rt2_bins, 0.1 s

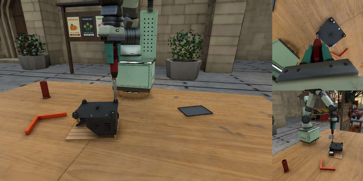R 375 8 282, 0 0 -100, 94 -34 0, 30. Camera 934 229 353, -92 -21 -32, -22 97 0

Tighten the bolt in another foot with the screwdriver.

0 128 128 127 128 128 128 255
